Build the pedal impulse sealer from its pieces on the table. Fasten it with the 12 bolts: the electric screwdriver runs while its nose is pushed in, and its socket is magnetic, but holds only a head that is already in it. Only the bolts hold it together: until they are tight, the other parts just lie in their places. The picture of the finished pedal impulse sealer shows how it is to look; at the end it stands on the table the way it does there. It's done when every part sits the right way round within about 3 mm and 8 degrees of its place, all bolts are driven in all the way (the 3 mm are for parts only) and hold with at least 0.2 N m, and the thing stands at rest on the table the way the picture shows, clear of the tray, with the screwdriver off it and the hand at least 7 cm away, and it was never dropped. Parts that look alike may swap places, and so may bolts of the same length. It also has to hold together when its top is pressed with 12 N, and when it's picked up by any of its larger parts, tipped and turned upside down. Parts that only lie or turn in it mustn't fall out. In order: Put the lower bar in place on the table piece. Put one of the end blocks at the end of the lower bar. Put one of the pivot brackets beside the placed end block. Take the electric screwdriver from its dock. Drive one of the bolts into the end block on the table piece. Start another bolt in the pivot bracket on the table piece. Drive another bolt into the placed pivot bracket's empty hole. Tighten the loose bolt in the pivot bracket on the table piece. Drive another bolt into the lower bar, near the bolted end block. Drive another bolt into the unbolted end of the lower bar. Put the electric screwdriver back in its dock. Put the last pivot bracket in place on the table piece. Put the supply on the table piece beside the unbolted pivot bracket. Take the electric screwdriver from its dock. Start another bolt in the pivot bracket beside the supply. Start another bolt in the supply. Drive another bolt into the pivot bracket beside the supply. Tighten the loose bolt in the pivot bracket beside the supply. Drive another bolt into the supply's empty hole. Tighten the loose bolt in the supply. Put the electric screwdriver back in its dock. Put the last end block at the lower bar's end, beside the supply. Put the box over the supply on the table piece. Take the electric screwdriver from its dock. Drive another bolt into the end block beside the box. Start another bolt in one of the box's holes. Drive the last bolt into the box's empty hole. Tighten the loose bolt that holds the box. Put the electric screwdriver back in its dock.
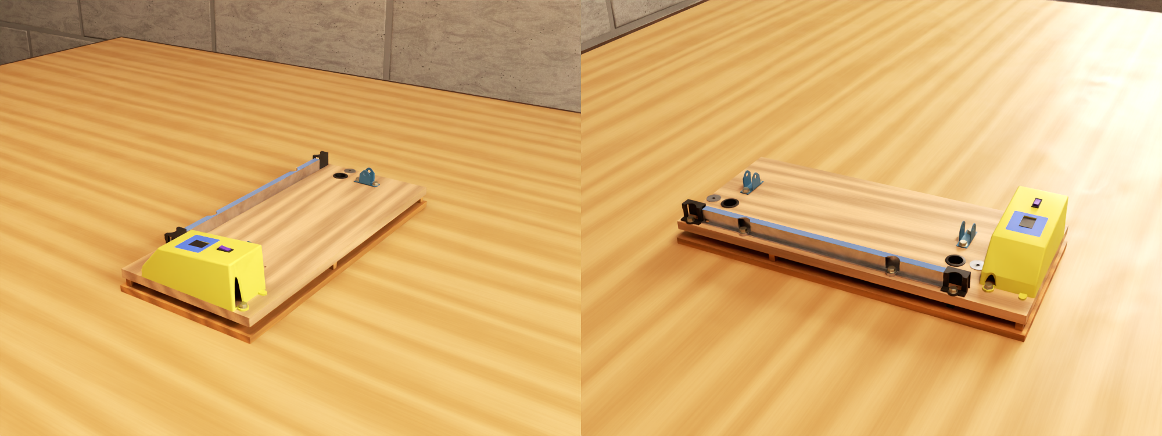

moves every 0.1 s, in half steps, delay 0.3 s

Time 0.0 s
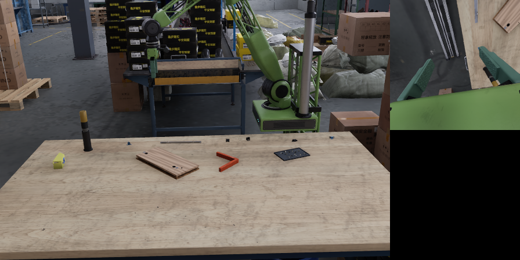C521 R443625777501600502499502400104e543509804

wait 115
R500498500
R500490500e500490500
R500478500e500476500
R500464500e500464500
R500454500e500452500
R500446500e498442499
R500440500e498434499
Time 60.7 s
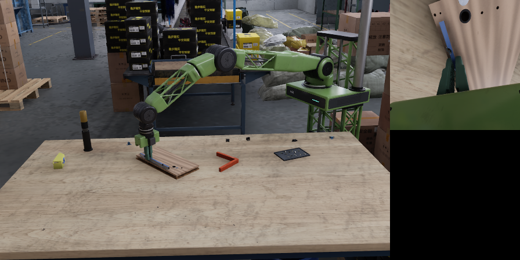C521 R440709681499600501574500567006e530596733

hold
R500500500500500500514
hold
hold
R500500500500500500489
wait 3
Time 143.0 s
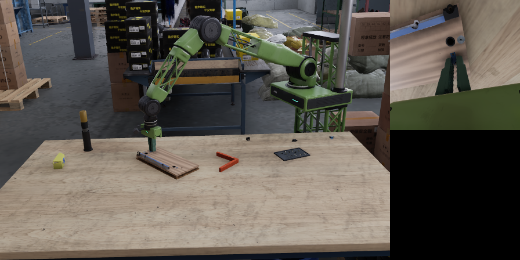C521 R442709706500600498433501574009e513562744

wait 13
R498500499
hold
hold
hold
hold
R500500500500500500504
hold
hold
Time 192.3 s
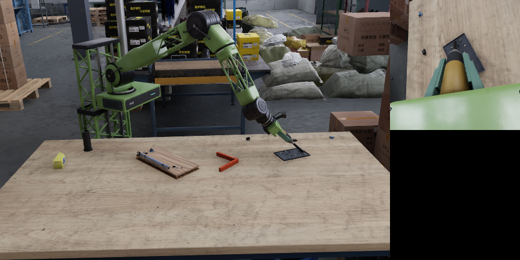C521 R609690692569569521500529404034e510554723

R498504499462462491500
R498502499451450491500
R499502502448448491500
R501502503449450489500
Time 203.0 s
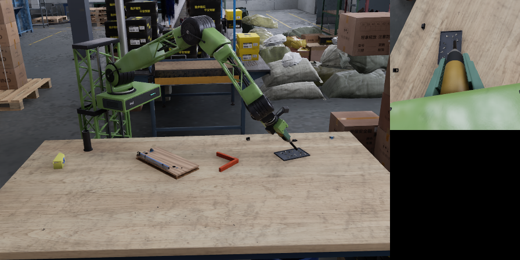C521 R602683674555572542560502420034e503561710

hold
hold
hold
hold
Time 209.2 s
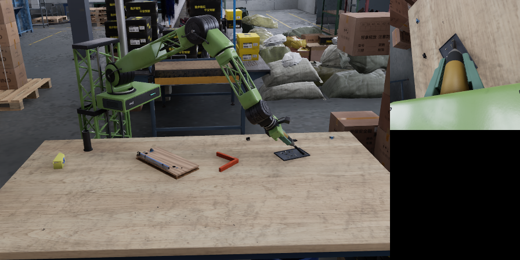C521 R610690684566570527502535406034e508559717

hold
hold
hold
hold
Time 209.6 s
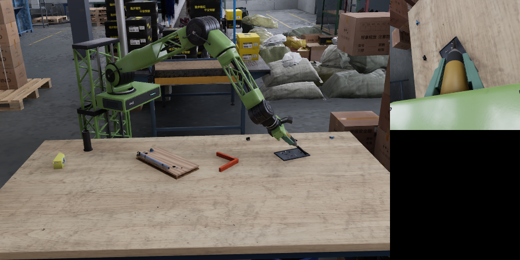C521 R612690684566570527502535406034e509560718

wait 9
R501502503509514508500
R501502506524532514500
R500502507533538515500
R499504504535538516500
R501504503525526512500
hold
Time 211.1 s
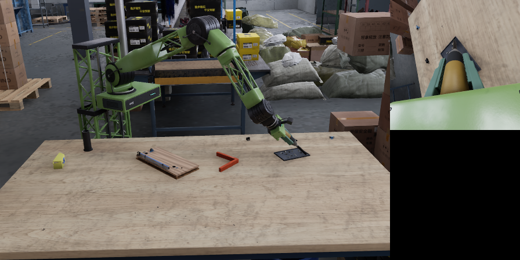C521 R612690685567570525485545412034e509559719

R500504500487486498500
R500504500465464491500
R500504500453452487500
R501504498451448486500
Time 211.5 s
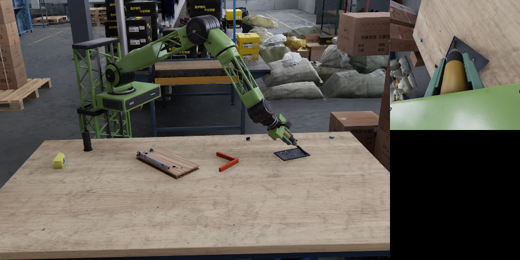C521 R612690685567570525471555422034e509559719

R501504498450446485500
R501504498450448485500
R501504498465464491500
R500504500487484498500
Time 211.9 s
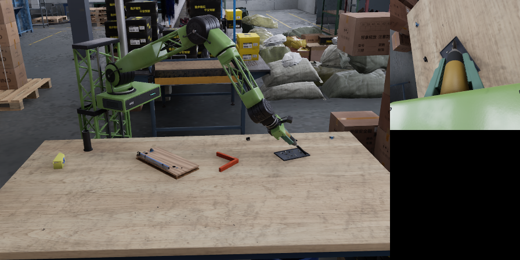C521 R612690684566571526508527404034e509559719

R502504501510510507500
R501504503531536514500
R501504503545548519500
R501504503547550520500
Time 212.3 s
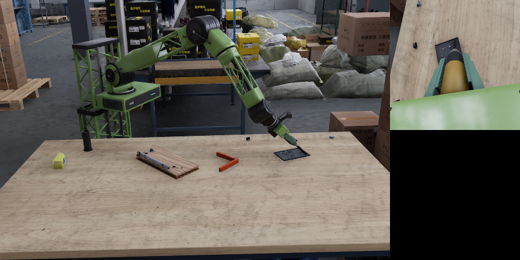C521 R612690684566571526526511404034e509559718

R501504503539542517500
R501504503525528512500
R500506500502502501500
R498508499476474489500
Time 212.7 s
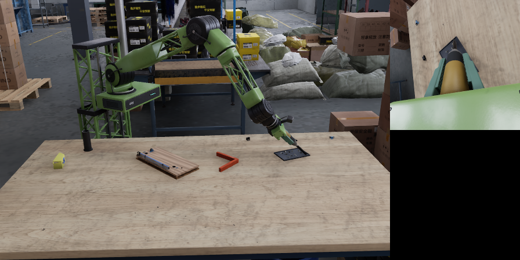C521 R612690685566570525492540409034e509559719

R498510499464460482500
R498510499464460482500
R497510501485484490500
R494512501518514498500
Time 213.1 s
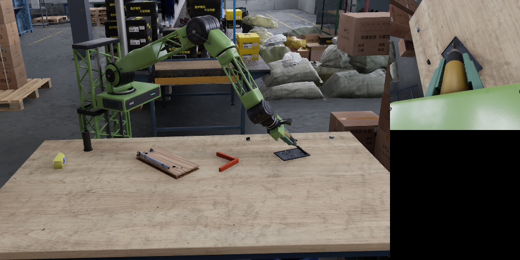C521 R611691684568568526503533406034e509560717

R494512501538530504500
R496510499542532507500
R496510499518512498500
R498512499487486487500
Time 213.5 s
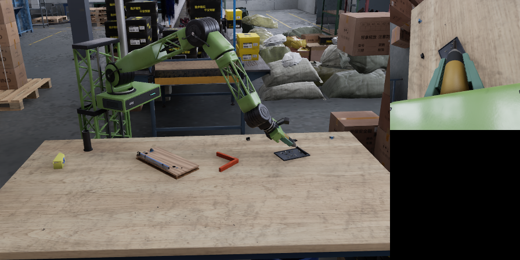C521 R610692684573563527504536407034e508563715

R498512499472476481500
R498510499472476481500
R500510500490490486500
R500512500514506493500
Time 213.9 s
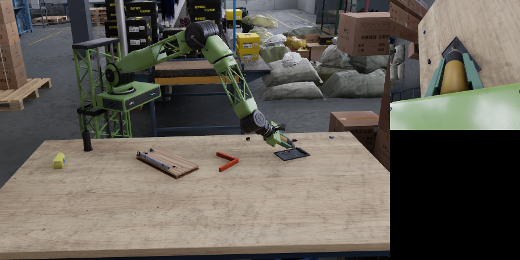C521 R609694684577556529504542409034e507566712

R501508503520510499500
R503504502
hold
hold
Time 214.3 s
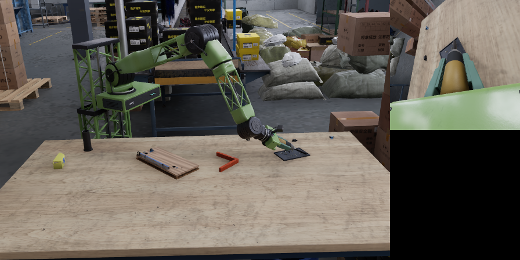C521 R608696683582548531510541409034e507570709

hold
hold
R502498501
R498496499
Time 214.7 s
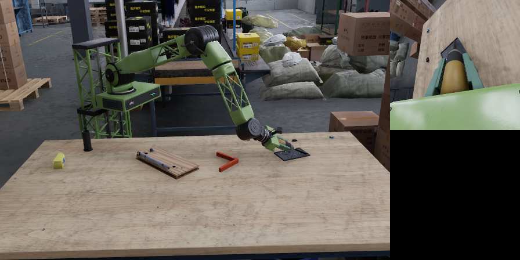C521 R609696684582549531509542410034e507570709

R498490499498500503500
R498482499496500509500
R501474498489494512500
R505470496485488511500
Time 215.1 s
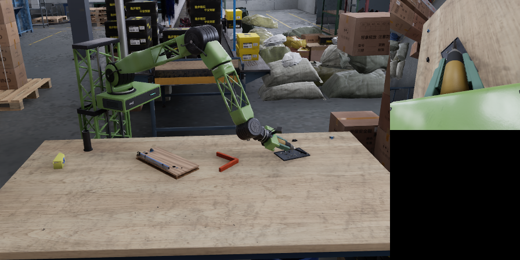C521 R608695684581550531509542410034e507568710

R506470502480486511500
R506466509478484511500
R504466515475482512500
R503474517474482514500
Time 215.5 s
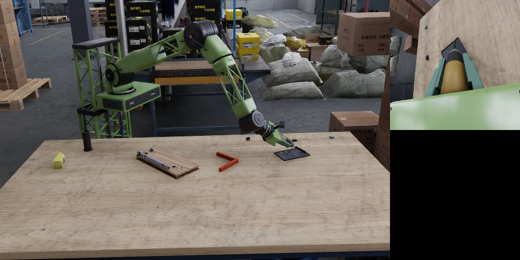C521 R609691683575559531511534407034e506561714

R503476521474482514500
R503476524475482515500
R504480522478482511500
R502482518480484511500
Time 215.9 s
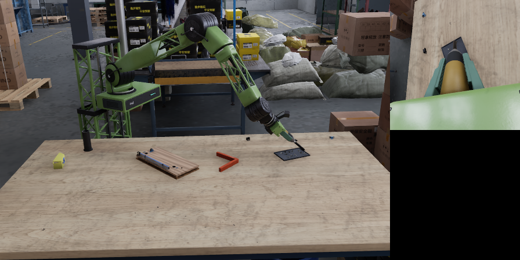C521 R609684686565571527521518404034e507553721

R500488514484490509500
R500490510489492505500
R499494504493496503500
hold
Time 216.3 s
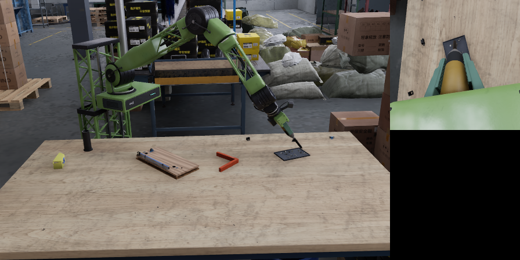C521 R610681690554581522532504406034e509547728

hold
R500498500
hold
hold
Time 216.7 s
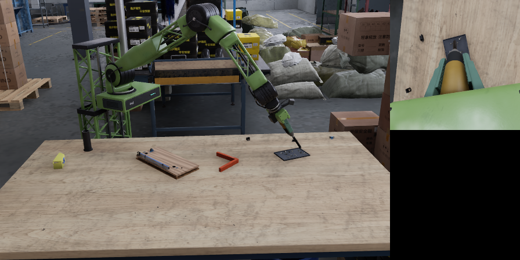C521 R610680691552583520535501406034e509546729

R500498500
hold
hold
hold
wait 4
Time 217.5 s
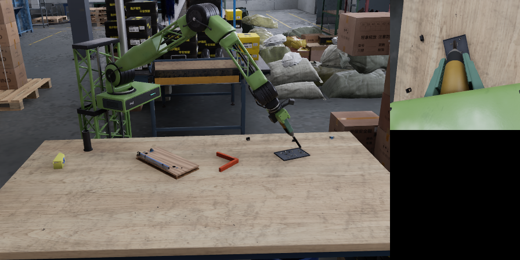C521 R610680691552583520535501406034e509546729

hold
hold
hold
hold
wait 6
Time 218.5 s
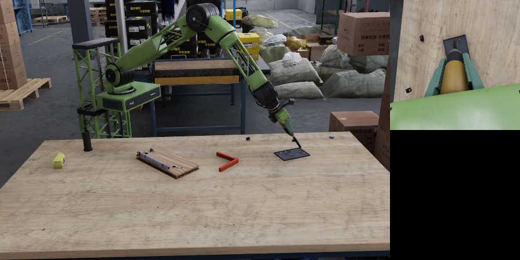C521 R610680691552583520535501406034e509546729

hold
hold
hold
hold
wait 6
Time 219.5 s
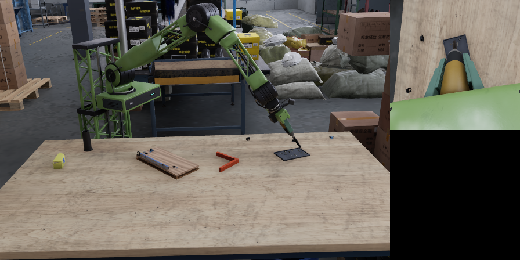C521 R610680691552583520535501406034e509546729

hold
hold
hold
hold
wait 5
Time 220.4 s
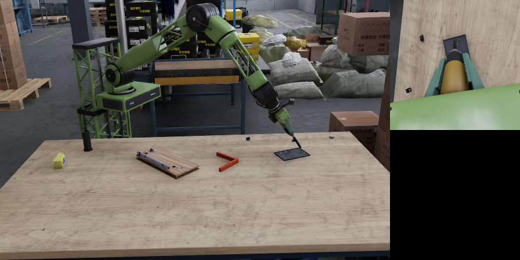C521 R610680691552583520535501406034e509546729

hold
hold
hold
hold
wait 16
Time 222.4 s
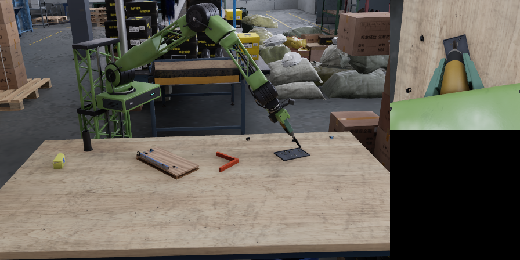C521 R610680691552583520535501406034e509546729

hold
hold
hold
hold
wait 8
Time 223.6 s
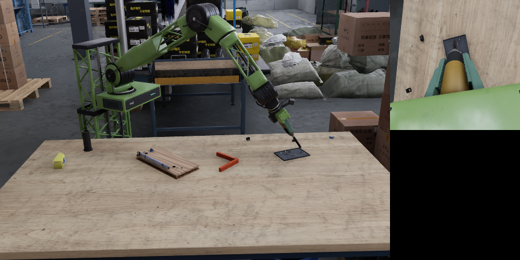C521 R610680691552583520535501406034e509546729

hold
hold
hold
hold
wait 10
